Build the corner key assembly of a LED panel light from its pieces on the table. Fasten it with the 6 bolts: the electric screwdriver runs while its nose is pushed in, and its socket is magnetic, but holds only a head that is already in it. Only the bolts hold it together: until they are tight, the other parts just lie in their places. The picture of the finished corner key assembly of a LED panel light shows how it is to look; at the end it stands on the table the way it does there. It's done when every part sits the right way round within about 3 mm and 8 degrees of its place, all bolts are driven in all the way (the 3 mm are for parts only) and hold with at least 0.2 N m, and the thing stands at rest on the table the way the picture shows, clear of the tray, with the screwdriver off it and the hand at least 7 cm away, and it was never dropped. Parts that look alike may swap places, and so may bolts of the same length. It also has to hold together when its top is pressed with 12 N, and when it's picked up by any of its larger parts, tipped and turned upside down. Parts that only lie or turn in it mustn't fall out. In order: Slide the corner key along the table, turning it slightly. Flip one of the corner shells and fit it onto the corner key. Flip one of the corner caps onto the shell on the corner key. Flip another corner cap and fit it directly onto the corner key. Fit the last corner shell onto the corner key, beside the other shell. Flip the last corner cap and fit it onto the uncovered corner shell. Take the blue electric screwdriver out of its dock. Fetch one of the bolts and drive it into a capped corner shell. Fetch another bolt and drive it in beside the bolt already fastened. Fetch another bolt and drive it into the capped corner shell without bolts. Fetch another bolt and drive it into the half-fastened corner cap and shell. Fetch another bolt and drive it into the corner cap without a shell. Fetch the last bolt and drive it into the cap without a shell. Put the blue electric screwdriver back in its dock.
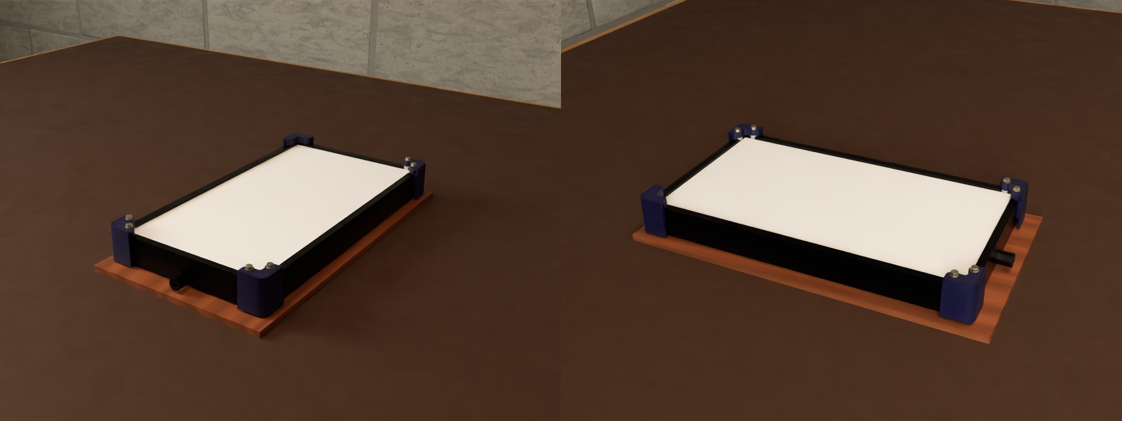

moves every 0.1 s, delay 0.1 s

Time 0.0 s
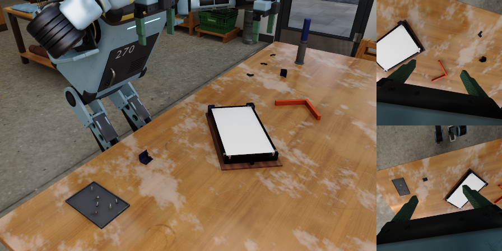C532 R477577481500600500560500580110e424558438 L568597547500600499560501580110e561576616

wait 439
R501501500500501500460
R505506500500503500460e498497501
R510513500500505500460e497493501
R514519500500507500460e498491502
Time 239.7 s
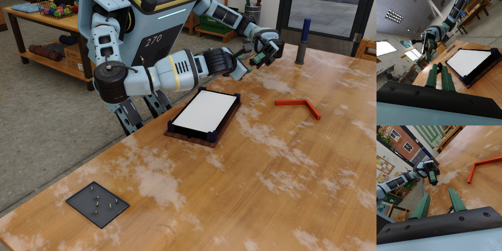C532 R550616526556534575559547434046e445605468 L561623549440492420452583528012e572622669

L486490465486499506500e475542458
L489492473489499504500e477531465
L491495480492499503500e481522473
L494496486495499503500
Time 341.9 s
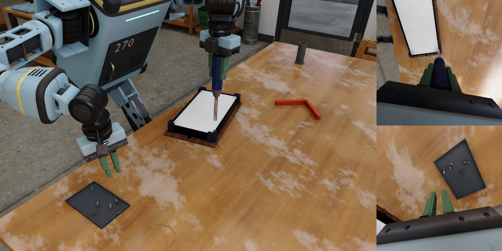C532 R446648415509600504412509453015e369582438 L521605476499600499571500430030e529560552

R482504479498513506500
R485505483498510505500
R489506487498507504500
R493507492499504503500
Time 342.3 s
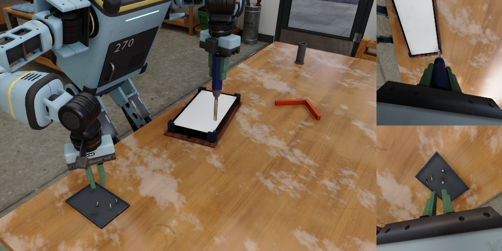C532 R440649408502600501406502467015e369582438 L521605476499600499571500430030e529560552

R496508495500502502500
R499507498
R500506499e501497499
R500504500
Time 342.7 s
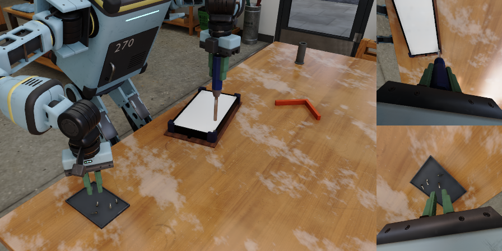C532 R438653406499600501405500470015e370583438 L521605476499600499571500430030e529560552

R500502500
hold
R500501500
hold
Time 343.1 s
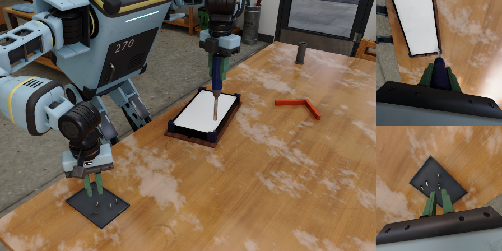C532 R438654406500600501405500470015e370582438 L521605476499600499571500430030e529560552

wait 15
R500502500500502500500
R500506500500505500500
R500511500500506500500
R499514501499507500500
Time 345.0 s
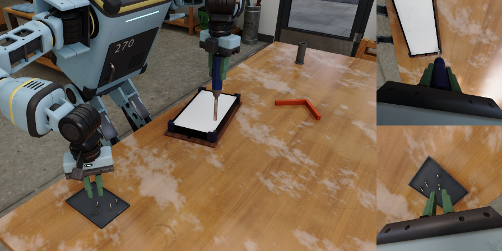C532 R438656406500600501403500475015e371583438 L521605476499600499571500430030e529560552

R499514501499506500500
R499512500
R500510500
R500507500
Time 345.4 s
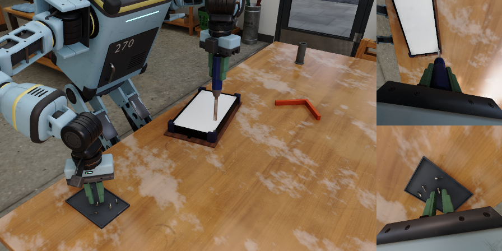C532 R438662406500600500402500481015e371584438 L521605476499600499571500430030e529560552

R500504500
R500503500
hold
R499502500500500500485
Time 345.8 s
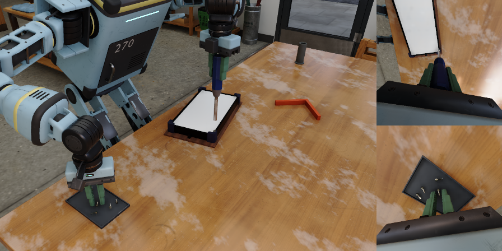C532 R438663406500600500402500481015e372584437 L521605476499600499571500430030e529560552

hold
hold
hold
hold
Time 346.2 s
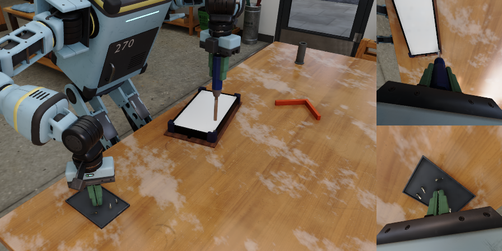C532 R438663406500600500402500481002e372584437 L521605476499600499571500430030e529560552

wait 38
R499499500 L500499501499501501500
R499492500 L501499503499502502500
R502482502501499499500 L502499506498504504500
R506476507501496498500 L502499509497507506500
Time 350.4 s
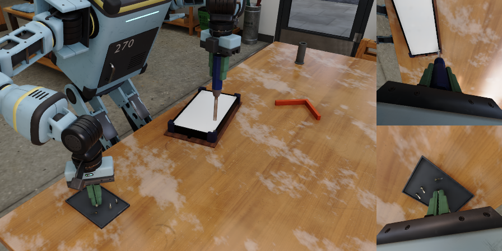C532 R438662406500600500402500481002e371584438 L521605476498600498570500429030e531561553

R510477513501492496500 L504499512496509508500
R516484520502488495500 L505499514495510510500
R520490524502485493500 L505498516494511511500e523508524
R522495526502484492500e500499499 L505499516493512511500
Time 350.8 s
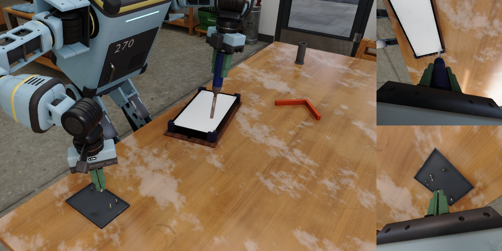C532 R442653412505600502405505469002e369582438 L523605481486599493560503420030e539564561

R522497527502483492500 L505498517492512510500
R523496526501483491500 L505496517491512510500
R521500528501484491500 L505500517491512510500
R522498527500484491500 L504498515492510509500
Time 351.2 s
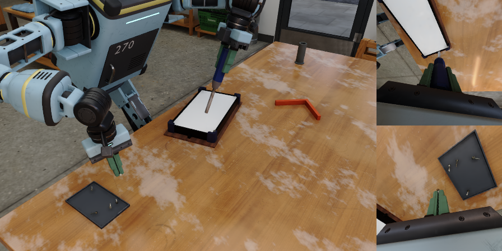C532 R452651423516598507417517447002e370582438 L525605489468594486544501410030e548569572

R523497526500484491500 L504498513493508507500
R522497526500484490500 L503498510495506506500
R522498527499484490500 L502499507496504504500
R522498527498484490500 L501499504497503503500
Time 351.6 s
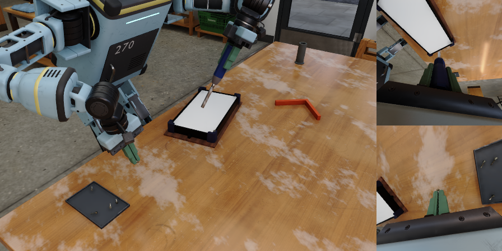C532 R462650435527595512436527428002e372583437 L527604494456588481532495405030e553575580

R522497527498484490500 L501498503498502502500
R521497527497485490500 L501499502499501501500
R521498527497485489500 L500499502499501501500
R522498527497485489500e510502497 L500499502
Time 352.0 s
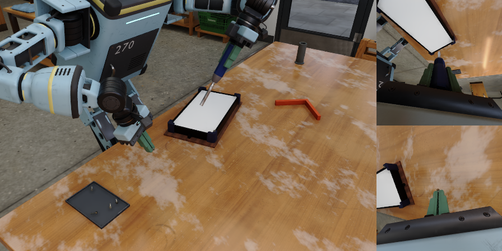C532 R472649447538591516460532414002e375585436 L527604496453586479529493405030e554577582

R522497527496486489500
R522497527495486489500
R521498526495486489500
R522497526495486488500
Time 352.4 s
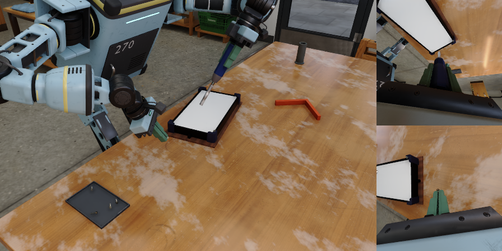C532 R483648460550584521489530405002e382588434 L527604496452585479529493404030e554577582

R522496526495486488500
R521496526494487488500
R521496526493488488500e517505498
R521497527493488488500
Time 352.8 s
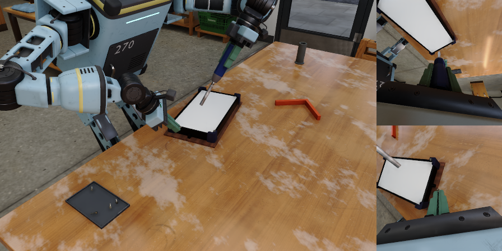C532 R492646470558577525511523403002e387590434 L527604496452585479529493405030e554577582

R521497526493488488500
R519498523494489489500
R517497519495491491500
R513498515496494493500
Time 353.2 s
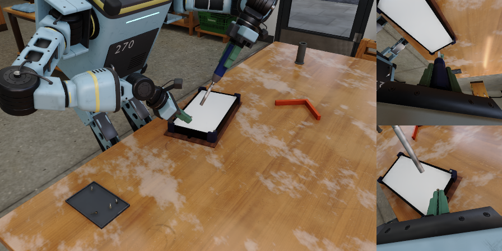C532 R501645481566569528531509405002e395594433 L527604496452585479529493405030e554577582

R510498512497496495500
R508498509498497496500
R507498506498498498500
R505498504e507498500
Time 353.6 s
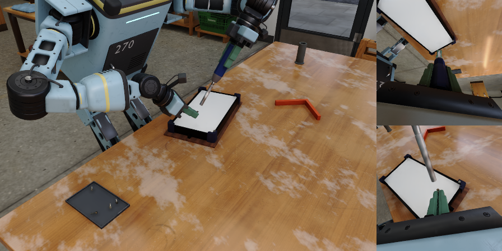C532 R506644487570565530538501408002e400597434 L527604496452585479529493405030e554577582

R504498503
R503499501500500499500
hold
R500499500
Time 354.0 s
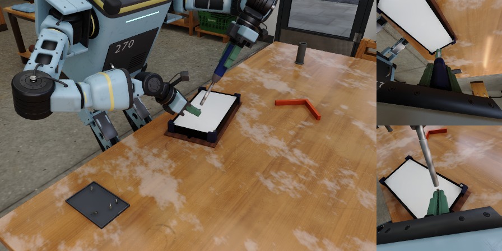C532 R508643488570564530539500408002e403597434 L527604496452585479529493405030e554577582

hold
hold
R500500500
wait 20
R500499500
R499495499
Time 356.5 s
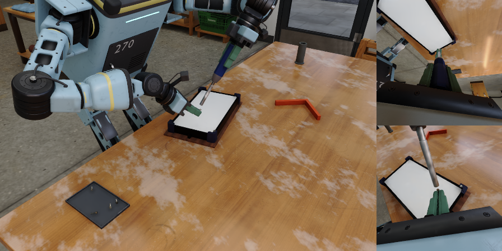C532 R508643488571564530539500408002e403597434 L527604496452585479529493405030e554577582

R499491499
R499492500
R500494500
R500495500
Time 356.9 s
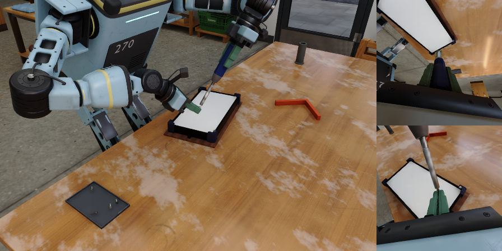C532 R508640488571564530539500408002e402596434 L527604496452585479529493405030e554577582

R501496501
R501497501
R501498501 L500499500498503500500
R500498500 L500499500492514497500
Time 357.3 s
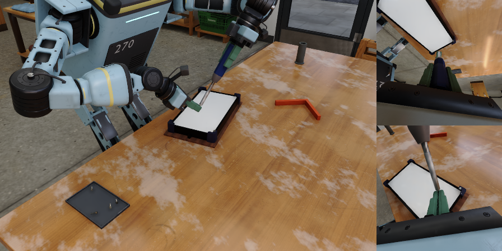C532 R508639488571564530539500408002e403595434 L527604496452585479528492404030e554577582

L500499500486525494500
R500500499 L500499500484528493500
R501501499 L500500500484529493500
R501501500 L500499501484530493500e499503498
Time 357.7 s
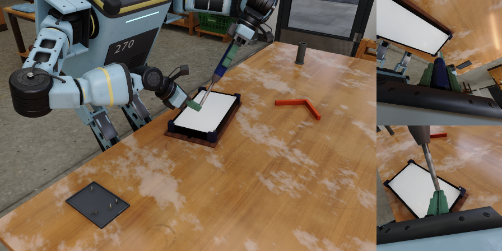C532 R508638488571564530539500408001e403595434 L527604496452585479492472404030e554579582

R501500501 L499499501484530493500
R500499501 L499499501484530494500
R499499501 L500499500487524495500
L500500500500500501500
